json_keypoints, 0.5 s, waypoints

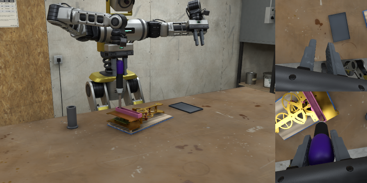R 498 -223 224, 2 0 -100, 0 -100 0, 34. L 398 290 315, 41 -11 -91, -26 -97 0, 20. Base. Camera 1557 -724 450, -85 47 -25, 49 87 -1
{"right": {"points": [495.9, -223.0, 343.5, 497.9, -195.9, 223.5, 497.9, -250.3, 223.5]}, "left": {"points": [349.3, 302.8, 423.6, 393.3, 270.2, 314.9, 403.6, 308.8, 314.8]}, "base": [0.0, 0.0, 0.000]}

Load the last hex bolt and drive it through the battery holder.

{"right": {"points": [495.3, -222.4, 338.7, 497.2, -212.5, 218.8, 497.2, -232.5, 218.8]}, "left": {"points": [349.2, 302.9, 423.6, 393.1, 270.2, 315.0, 403.4, 308.9, 314.9]}}
